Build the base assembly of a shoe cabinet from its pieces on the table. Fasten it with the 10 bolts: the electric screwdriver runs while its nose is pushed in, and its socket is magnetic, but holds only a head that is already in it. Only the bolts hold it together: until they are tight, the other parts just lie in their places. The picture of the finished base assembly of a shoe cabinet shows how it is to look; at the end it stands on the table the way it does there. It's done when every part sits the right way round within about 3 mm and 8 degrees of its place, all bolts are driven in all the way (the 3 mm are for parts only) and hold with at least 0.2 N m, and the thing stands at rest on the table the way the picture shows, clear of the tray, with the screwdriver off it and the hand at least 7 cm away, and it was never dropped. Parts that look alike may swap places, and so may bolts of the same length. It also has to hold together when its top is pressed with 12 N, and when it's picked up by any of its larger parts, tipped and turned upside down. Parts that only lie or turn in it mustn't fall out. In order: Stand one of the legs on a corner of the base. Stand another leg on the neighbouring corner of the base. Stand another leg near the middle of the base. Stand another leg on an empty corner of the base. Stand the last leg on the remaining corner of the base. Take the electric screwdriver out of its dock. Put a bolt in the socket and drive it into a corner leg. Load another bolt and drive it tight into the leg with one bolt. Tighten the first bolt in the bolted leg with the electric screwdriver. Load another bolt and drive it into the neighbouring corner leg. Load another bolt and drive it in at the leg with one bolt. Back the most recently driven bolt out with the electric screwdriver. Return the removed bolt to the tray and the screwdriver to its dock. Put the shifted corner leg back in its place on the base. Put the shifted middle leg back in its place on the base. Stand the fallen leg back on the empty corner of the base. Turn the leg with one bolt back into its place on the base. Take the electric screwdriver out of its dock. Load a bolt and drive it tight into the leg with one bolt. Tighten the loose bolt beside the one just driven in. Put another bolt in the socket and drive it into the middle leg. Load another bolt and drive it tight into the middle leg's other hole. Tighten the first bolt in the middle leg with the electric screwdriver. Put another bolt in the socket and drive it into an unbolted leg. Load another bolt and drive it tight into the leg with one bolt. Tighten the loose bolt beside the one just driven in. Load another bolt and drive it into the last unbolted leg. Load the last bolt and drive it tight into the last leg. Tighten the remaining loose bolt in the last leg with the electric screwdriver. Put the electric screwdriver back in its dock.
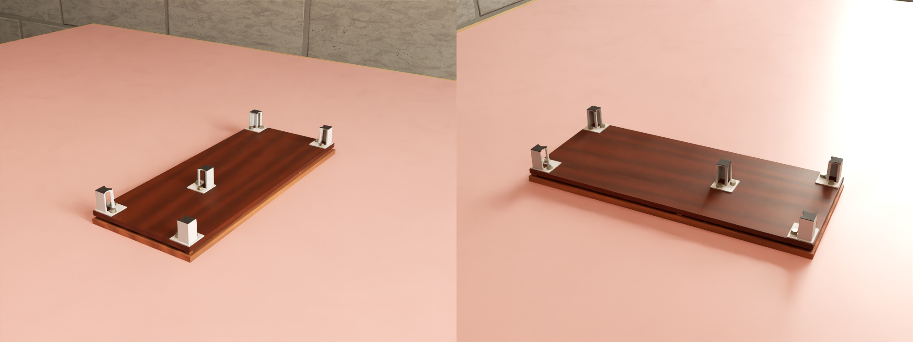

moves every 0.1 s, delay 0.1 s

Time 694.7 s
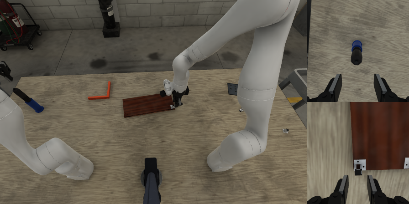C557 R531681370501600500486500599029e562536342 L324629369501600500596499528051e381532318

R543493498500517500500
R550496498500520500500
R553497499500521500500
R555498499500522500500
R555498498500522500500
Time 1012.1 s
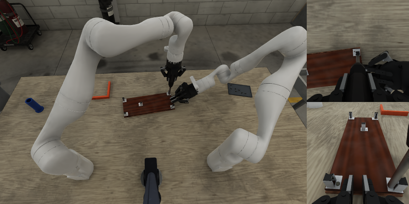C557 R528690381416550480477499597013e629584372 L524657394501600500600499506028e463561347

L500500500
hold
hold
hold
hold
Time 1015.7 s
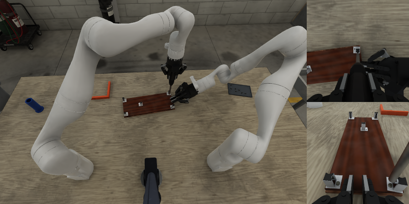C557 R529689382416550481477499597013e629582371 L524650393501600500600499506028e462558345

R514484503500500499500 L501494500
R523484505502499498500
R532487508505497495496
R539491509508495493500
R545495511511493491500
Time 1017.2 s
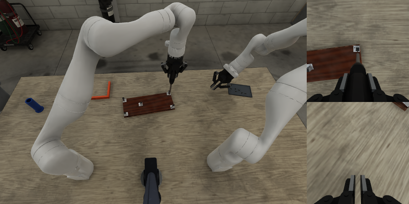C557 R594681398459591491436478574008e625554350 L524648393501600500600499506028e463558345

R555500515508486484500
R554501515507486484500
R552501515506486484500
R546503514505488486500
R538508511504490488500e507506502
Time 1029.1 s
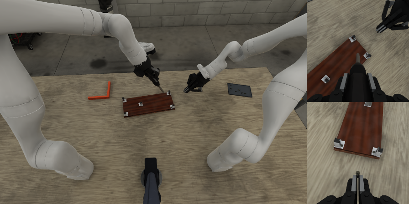C557 R542677388435575484468492594002e623559357 L498638379541591508580468450028e413530325

R450499489491507509500
R458503491493506508500
R467505493496504505500
R479507495498502503500
R488506497
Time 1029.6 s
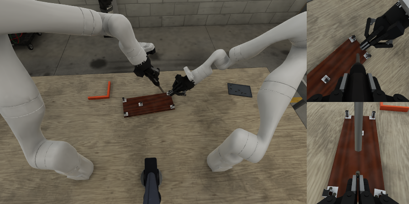C557 R522678384426565482476499597002e622568366 L498638379541591508580468450028e413530325

R495505498
hold
hold
hold
hold
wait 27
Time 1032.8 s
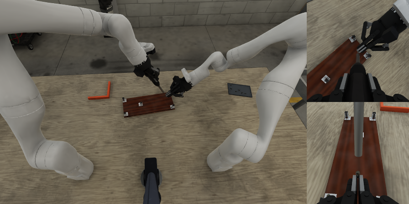C557 R520680383426565483477499597002e622569367 L498638379541591508580468450028e413530325

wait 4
L501500500
L501501500
L502503500
L503504501
L504507501
L504508501
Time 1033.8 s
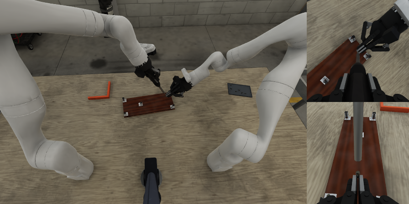C557 R520680383426565483477499597002e622569367 L500640379541591508580468450028e414531326

L504508500
L504507500
L503505500
R500499500 L501503500
L501501500
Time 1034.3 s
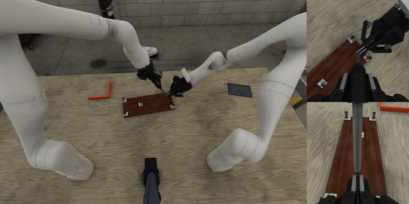C557 R520680383426565483477499597002e622569367 L501644379541591508580468450028e416532329

L501502500
L501502500
hold
L500501500503507500500
L500500500508517501500
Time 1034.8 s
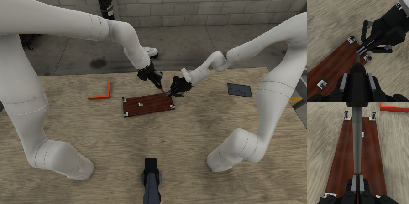C557 R520680384426565483477499597002e622569367 L502644379541591508580469449028e416532330

L500500500510523502500
L500500500511525503500
L500500500511525502500e490506511
L499501500510524502500
L500500501509520502500
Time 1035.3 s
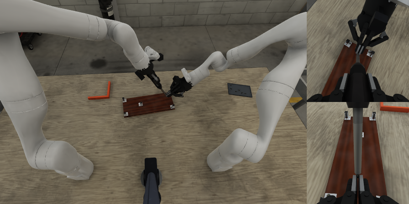C557 R520680383426565483476499597002e622569367 L502645379541591508547486413028e411535334

L501500501506515502500
L501500500501502500500
R500500500 L500500500494486498500
L500500499490477498500
L501500500489475498500
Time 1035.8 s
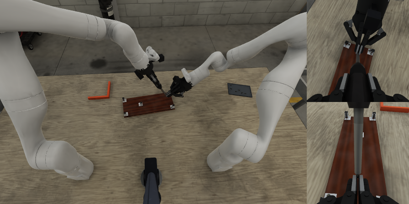C557 R520680383426565483477499597002e622569367 L502645379541591507552483416028e412534334

L500500500490476498500
L500500500490476497500
L500500501489476498500
L500500500489476498500
L500500500489475498500
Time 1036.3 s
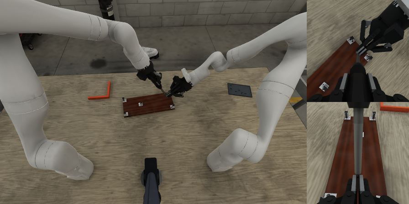C557 R520680383426565483477499597002e622569367 L502645380541591508579468448028e415533331

L500501500490475497500
L500500500490476498500
L500500500489476498500
L500500501492483498500
L500500501497493499500
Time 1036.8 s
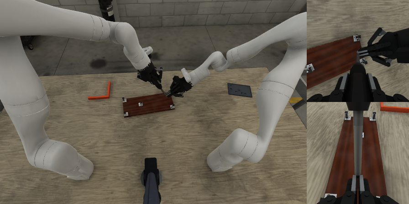C557 R520680383426565483477499597002e622569367 L501645380542590509591458497028e420531327

hold
hold
hold
hold
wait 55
R500500500500500500514
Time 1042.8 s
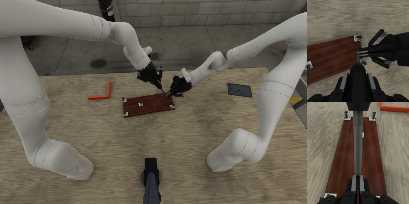C557 R520680384426565483477499597002e622569367 L502645380542590509591458497028e420531327

R500500500500500500507
hold
hold
hold
hold
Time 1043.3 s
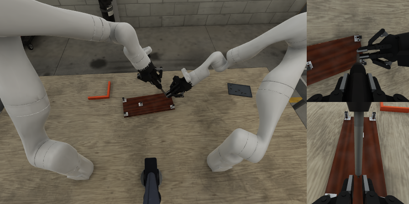C557 R520680383426565483477499597013e622569367 L502645380542590509591458497028e420531327

L500498500
R502499500 L499496500
R506498500500500501500 L499494500
R510498500499501503500 L500493502499500502500
R512500499498500506500 L504493505499499504500
R513506498498500508500 L511494510498499508500
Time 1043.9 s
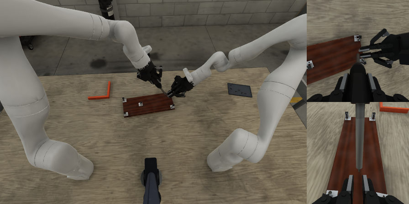C557 R523679383425563483477499597013e625570366 L501643380541591509591459498028e420531326

R512512496498500510500 L516496515497498511500
R507517496498500509500e524537505 L520498519496498513500
R504519497498500506500 L522501521497497514500
R501517498499500503500 L523503520497498513500
R501515499 L522503518497498512500
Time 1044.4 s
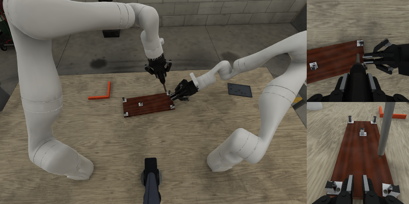C557 R527685382416551481477499597013e638586367 L510642388522597504597478503028e437539335

R500510500 L518504516498498511500
R500506501 L516507513498499509500
R500502501 L512510510499499507500
L506512507499499505500
L504509503
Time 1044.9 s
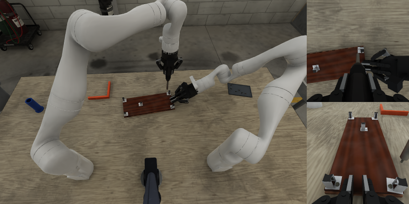C557 R528690382416550480477499597013e639591368 L519645396503600500600497506028e458555345

L502507501
L501504500
hold
hold
hold
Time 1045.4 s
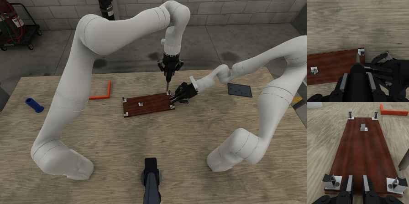C557 R528690382416550480477499597013e639591368 L520648397502600500600498507028e460557346

hold
hold
hold
hold
hold
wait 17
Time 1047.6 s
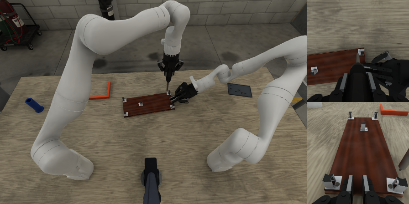C557 R528690382416550480477499597013e639591368 L520648397502600500600498507028e460557346

hold
hold
hold
hold
hold
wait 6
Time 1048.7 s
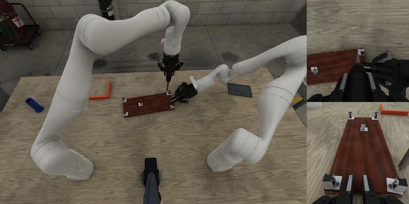C557 R528690382416550480477499597013e639591368 L520648397502600500600498507028e460557346

hold
hold
hold
hold
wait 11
L500501500
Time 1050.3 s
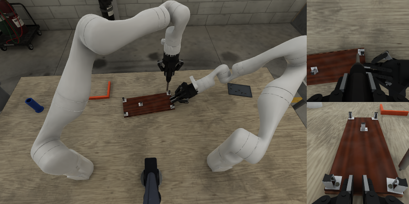C557 R528690382416550480477499597013e639591368 L520648397502600500600498507028e460557346

L501503500
L501506501
L501508501
L501509501
L502508500
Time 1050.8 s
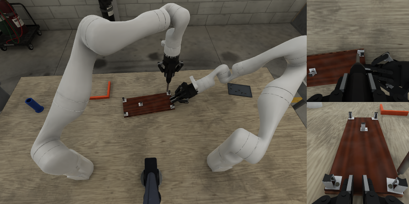C557 R528690382416550480477499597013e639591368 L520651397502600500600498507028e460558347

L502506500
L502504500
L501503501
L500502501
L499501500
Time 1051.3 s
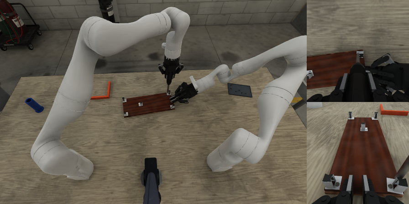C557 R528690382416550480477499597013e639591368 L521654397502600500600499507028e461560348

L499501500
L500501500
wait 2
L501501500
L502501500
hold
